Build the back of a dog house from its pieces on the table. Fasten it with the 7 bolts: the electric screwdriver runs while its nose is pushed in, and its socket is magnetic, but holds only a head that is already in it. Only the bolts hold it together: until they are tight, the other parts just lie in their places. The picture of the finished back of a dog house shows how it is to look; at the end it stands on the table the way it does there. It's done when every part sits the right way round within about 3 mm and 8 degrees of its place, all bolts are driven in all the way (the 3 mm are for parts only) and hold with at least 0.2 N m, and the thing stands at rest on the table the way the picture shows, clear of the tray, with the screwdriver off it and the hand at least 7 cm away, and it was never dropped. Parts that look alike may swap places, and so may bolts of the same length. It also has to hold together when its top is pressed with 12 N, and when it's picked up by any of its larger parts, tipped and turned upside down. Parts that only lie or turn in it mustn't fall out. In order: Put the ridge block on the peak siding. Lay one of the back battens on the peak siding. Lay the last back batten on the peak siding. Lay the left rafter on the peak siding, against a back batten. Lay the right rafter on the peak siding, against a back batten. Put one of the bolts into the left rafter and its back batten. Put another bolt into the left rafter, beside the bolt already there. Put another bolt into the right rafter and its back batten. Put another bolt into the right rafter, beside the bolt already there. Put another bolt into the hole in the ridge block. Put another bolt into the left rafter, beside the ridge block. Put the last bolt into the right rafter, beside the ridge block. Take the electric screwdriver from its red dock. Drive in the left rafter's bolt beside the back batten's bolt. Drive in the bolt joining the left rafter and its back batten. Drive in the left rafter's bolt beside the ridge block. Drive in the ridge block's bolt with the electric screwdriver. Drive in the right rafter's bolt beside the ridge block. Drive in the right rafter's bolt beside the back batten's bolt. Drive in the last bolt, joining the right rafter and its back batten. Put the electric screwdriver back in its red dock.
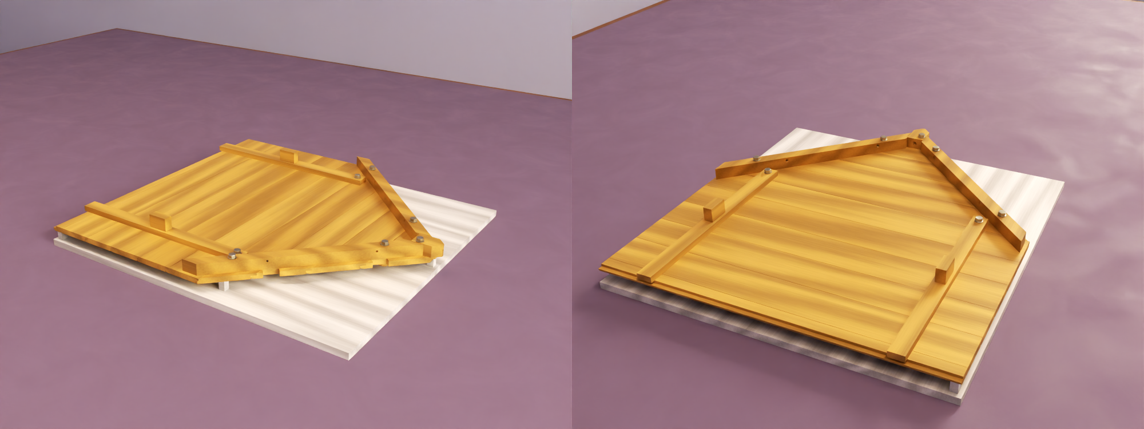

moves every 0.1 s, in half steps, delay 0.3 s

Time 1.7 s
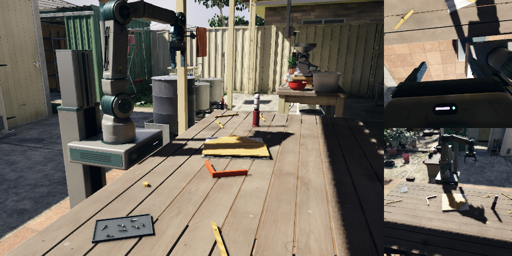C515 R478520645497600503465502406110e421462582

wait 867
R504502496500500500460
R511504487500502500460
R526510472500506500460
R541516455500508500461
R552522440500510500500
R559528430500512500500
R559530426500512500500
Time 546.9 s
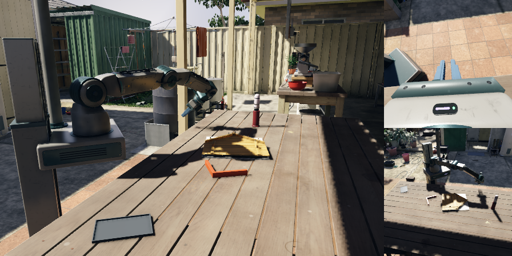C515 R482594691435573522534502594013e467531605

R506500498 B500500575
R516498495500502500500e502494498 B500500570
R525500492500504500500 B500500563
R531500492502506500500 B500500555
R539502491500506500500 B500500546
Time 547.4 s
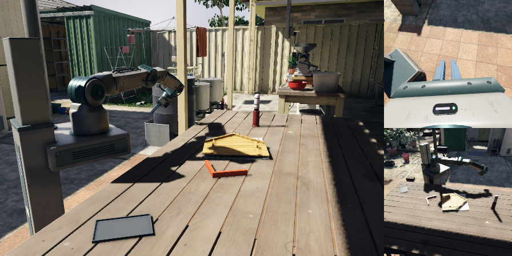C515 R432594713432573502505502600013e442531627

R548496493500508500500 B500500537
R552500492500508500500 B500500527
R558498492500508500500 B500500516
R559500490500510500500 B501500507
R555500490500510500500 B505500503
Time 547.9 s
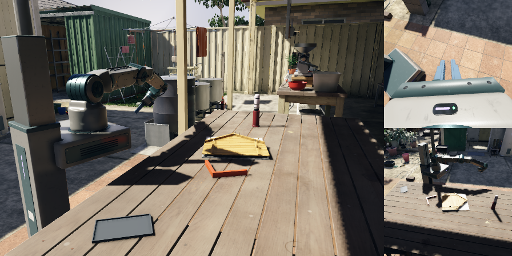C515 R410594717432573494493502600013e427529635

R536500493 B513500505
R512502499 B523500511
R488502505500498500500 B532500517
R478500504500496500500 B540501521
R476500504500496500500 B547501524
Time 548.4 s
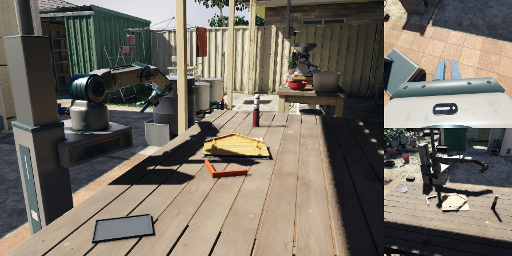C515 R420593719432573496497502600013e432528635

R478500504500496500500 B554501527
R484500501 B559501528
R486500501500498500500 B564502532
R484500501500498500500 B568502534
R484502501500498500500 B570502535
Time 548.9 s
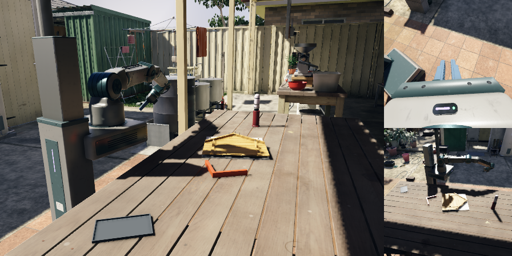C515 R413593741433573489485502599013e435528657

R492502499500498500500 B571502534
R498498498 B570502535
B569502534
B567502533
R504500500 B564502531
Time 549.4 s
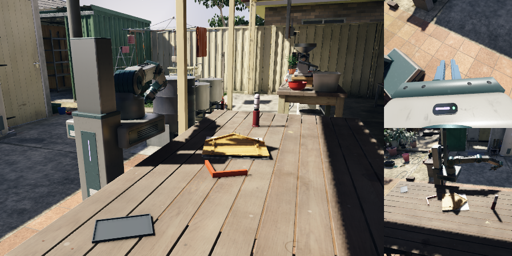C515 R405594773435573479471501596013e439528693

R506500502500502500500 B558502528
R510500501 B552502525
R514498501500502500500 B546501521
R518498505500504500500 B539501517
R522500504500504500500 B530501513
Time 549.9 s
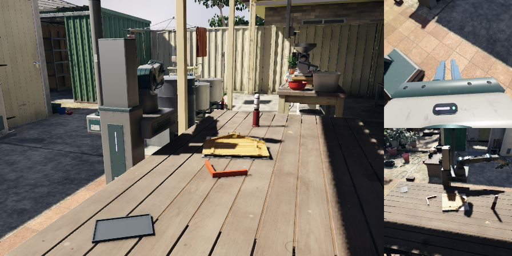C515 R398594801438573472461502592013e440528726

R520498503500504500500 B521501511
R520498503 B512500505
R522498504500504500500
R522500504500504500500
R516498503
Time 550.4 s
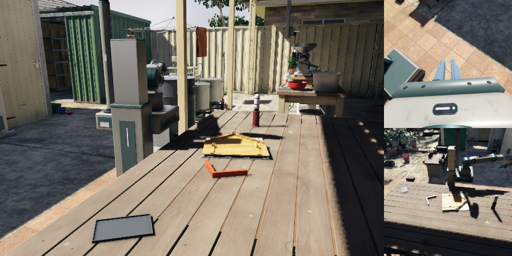C515 R398594816439573470458502591013e442528745

R510500501
hold
hold
hold
hold
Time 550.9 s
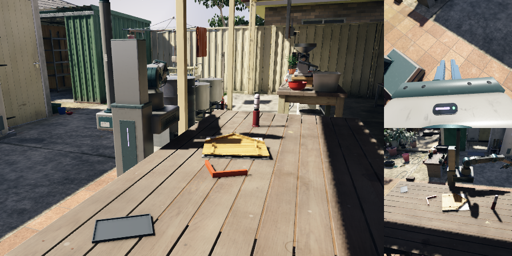C515 R403594818438573472460502592013e445528746

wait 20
R500500500500500500540
R500492500500500500540
R500478500500500500540
R506456496498502498511
R515436489496504496500
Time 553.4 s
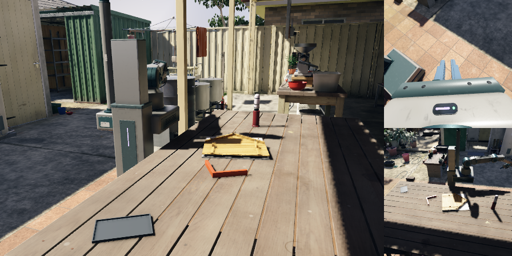C515 R403594818438573472460502592014e445528746

R536434477493510492500
R558446464487518487500
R577462452483524483500
R584478446481526481500
R588486443481528481500
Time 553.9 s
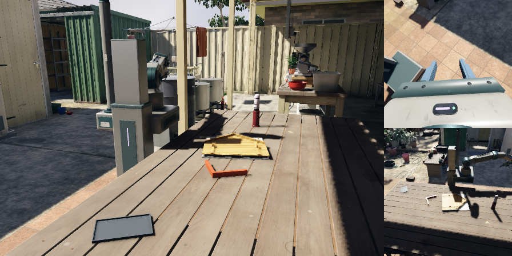C515 R406582815439574472464506593056e448515744

R590488443481528481500
R590486443480528479500e517434461
R588486443482530479500
R584486442483530481500
R586488442483530481500
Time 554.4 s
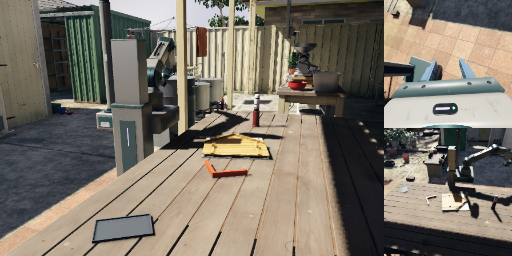C515 R429576801445579473490526596056e458491733

R588488443483530481500
R586486444485532481500
R588488443485532483500
R586488444485532483500e506470468
R586488444485532483500
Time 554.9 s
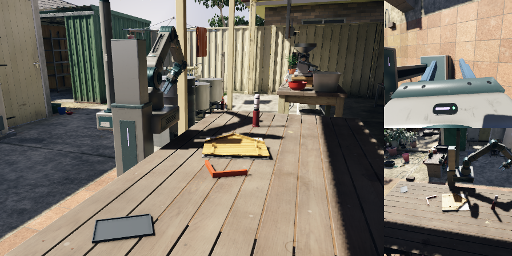C515 R453572784452584475523540589056e462476723

R584486444487532483500
R588486443487532483500
R590488445487534483500
R588488445489534483500
R588488443489534483500
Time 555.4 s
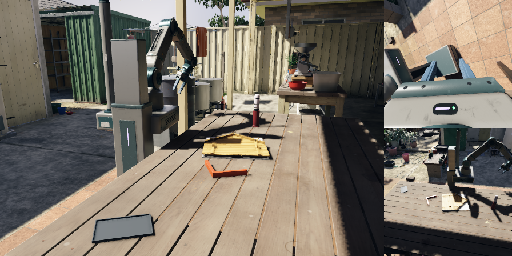C515 R477569768458588478555544571056e465468713

R586488442489534485500e509488481
R586490444489534485500
R586488444491536485500
R588486443491536485500
R588486443493536484500
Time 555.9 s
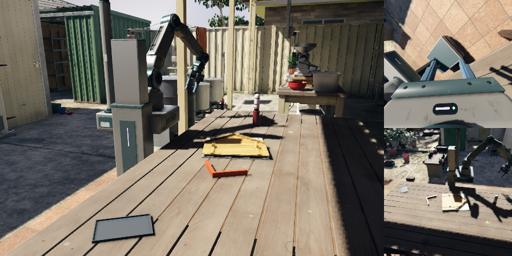C515 R501565751464591481580540545056e468463706

R586488446493536486500
R586488444493536486500
R588488443493536486500
R586488446495536486500e522506494
R586488444495536486500
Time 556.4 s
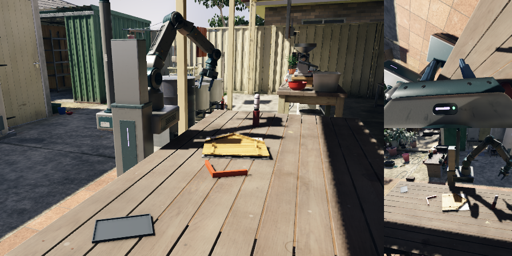C515 R524561735471594485594531512056e473461701

R586486444495538486500
R588486443497538486500
R588486445499538486500
R588486443499538488500
R588486443499538488500
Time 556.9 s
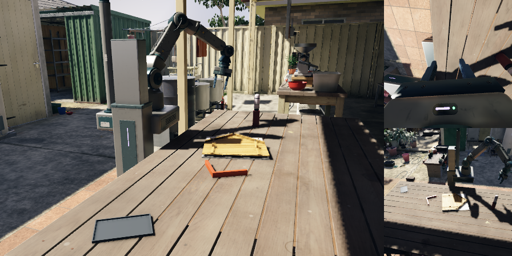C515 R546557719478597488596519477056e480463699

R588488443499536488500e542526495
R588488443499536488500
R588488443501538488500
R586488442501538490500
R582488444501536490500
